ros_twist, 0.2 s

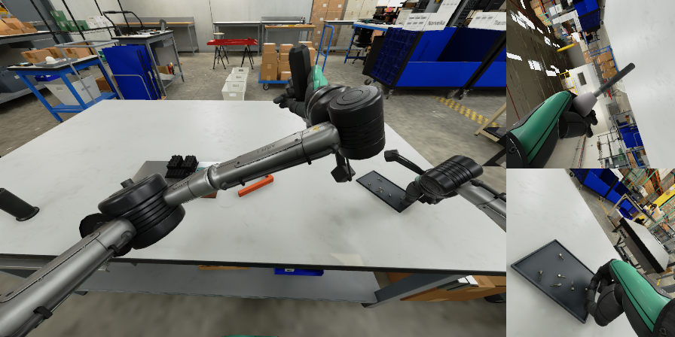R 516 -449 5, 1 -2 -100, 61 -80 2, 0, tips 17 39 106, 19 53 108, 6 43 70, -10 41 62, -21 40 57. L 582 -51 282, 67 68 -30, -74 65 -15, 0, tips 16 -62 116, 22 -47 118, 4 -32 116, -9 -37 74, -23 -36 71. Base. Head 2 29. Camera 200 2 435, 73 2 -69, 3 -100 -1

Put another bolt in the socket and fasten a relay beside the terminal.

right_twist: {linear: {x: 0.000, y: 0.005, z: 0.103}, angular: {x: 0.00, y: -0.04, z: 0.04}}
right_gripper: {position: 0.000}
right_thumb: {thumb_x: 0.000, thumb_y: 0.000, thumb_z: 0.000}
right_index: {index_x: 0.000, index_y: 0.000, index_z: 0.000}
right_middle: {middle_x: 0.000, middle_y: 0.000, middle_z: 0.000}
right_ring: {ring_x: 0.000, ring_y: 0.000, ring_z: 0.000}
right_little: {little_x: 0.000, little_y: 0.000, little_z: 0.000}
left_twist: {linear: {x: 0.000, y: 0.000, z: 0.000}, angular: {x: 0.00, y: 0.00, z: 0.00}}
left_gripper: {position: 0.001}
left_thumb: {thumb_x: 0.000, thumb_y: 0.000, thumb_z: 0.000}
left_index: {index_x: 0.000, index_y: 0.000, index_z: 0.000}
left_middle: {middle_x: 0.000, middle_y: 0.000, middle_z: 0.000}
left_ring: {ring_x: 0.000, ring_y: 0.000, ring_z: 0.000}
left_little: {little_x: 0.000, little_y: 0.000, little_z: 0.000}
cmd_vel: {linear: {x: 0.000, y: 0.000}, angular: {z: 0.00}}
head: {pan: 0.00, tilt: 0.00}
